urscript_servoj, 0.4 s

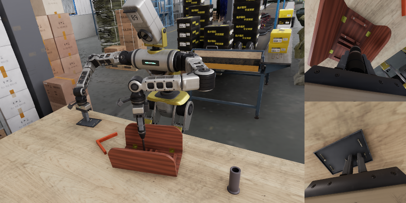R joints 21 86 -50 106 -103 63 -157, 319 -443 775, 0 0 -100, -3 -100 0, 13. L joints 91 38 -90 103 -89 90 7, 437 135 944, 1 -1 -100, -85 -52 -1, 38. Torso joints 394. Base. Camera 1087 664 1462, -74 -52 -43, -53 84 -10
servoj([0.3680, 1.4993, -0.8812, 1.8481, -1.7911, 1.1039, -2.7381]) # right
rq_move(224) # right
servoj([1.5872, 0.6605, -1.5763, 1.7999, -1.5612, 1.5644, 0.1178]) # left
rq_move(168) # left
set_torso([0.394])
set_base([0.000, 0.000, 0.0000])

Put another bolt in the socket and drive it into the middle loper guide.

servoj([0.3706, 1.4953, -0.8795, 1.8453, -1.7916, 1.1093, -2.7387]) # right
rq_move(255) # right
servoj([1.5773, 0.6591, -1.5829, 1.7984, -1.5666, 1.5570, 0.1170]) # left
rq_move(255) # left
set_base([0.000, 0.000, 0.0002])
